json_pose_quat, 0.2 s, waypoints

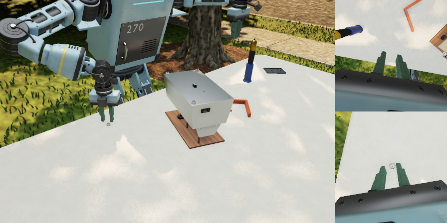R 295 -342 31, 0 1 -100, 72 69 0, 26. L 419 300 296, -1 -1 -100, 0 -100 1, 25. Base. Camera 1162 -786 620, -64 58 -51, 66 75 1
{"right": {"position": [0.295, -0.342, 0.031], "rotation": [0.003, -0.393, -0.919, -0.002], "gripper": 0.026}, "left": {"position": [0.419, 0.300, 0.296], "rotation": [0.003, 1.000, -0.001, -0.004], "gripper": 0.025}, "base": [0.000, 0.000, 0.000]}

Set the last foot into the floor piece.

{"right": {"position": [0.297, -0.343, 0.027], "rotation": [0.002, -0.394, -0.919, -0.003]}, "left": {"position": [0.418, 0.300, 0.296], "rotation": [0.002, 1.000, 0.000, -0.005]}, "base": [-0.001, 0.000, 0.000]}
